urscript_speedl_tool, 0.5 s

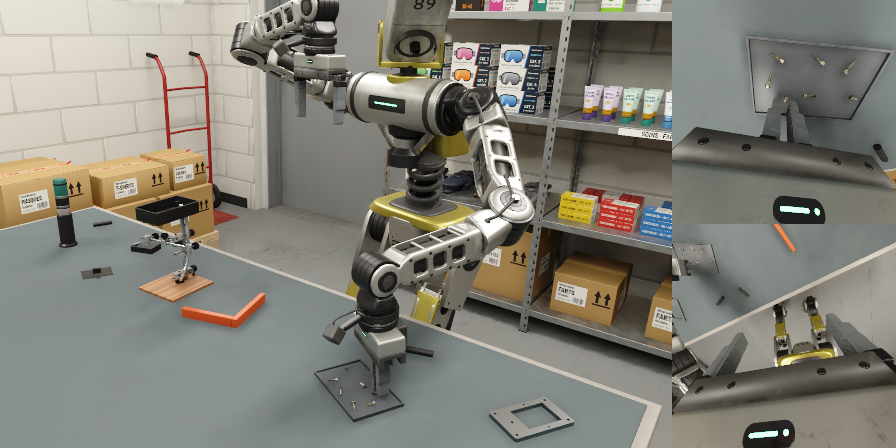R -31 177 1194, 1 100 0, -66 0 76, 110. L 87 576 830, 8 100 3, -32 0 95, 10. Base. Camera 595, 1 33 94, 100 -2 0

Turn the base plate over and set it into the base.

speedl(in_tool([0.000, 0.000, 0.000, 0.00, 0.00, 0.00]), a=5) # right
rq_move(0) # right
speedl(in_tool([-0.003, 0.000, -0.028, 0.00, 0.00, 0.00]), a=5) # left
rq_move(232) # left
set_base([0.000, 0.000, 0.000])
